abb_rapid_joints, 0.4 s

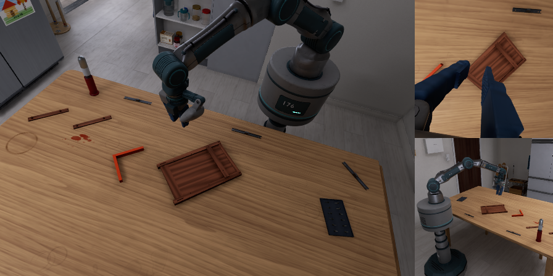R joints 37 57 57 -1 77 -22, 569 -408 248, -17 10 -98, 26 96 6, 29. Torso joints 255. Base. Camera 1098 -206 887, -60 -12 -79, -31 95 9
MoveAbsJ [36.7,56.7,57.3,-1.2,76.9,-21.9], vmax, fine, tool0;
g_MoveTo 29.5;
Set_torso [255.0];
Set_base [0.0,0.0,0.0];

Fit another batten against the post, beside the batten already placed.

MoveAbsJ [43.6,57.8,44.7,9.8,81.8,-10.1], vmax, fine, tool0;
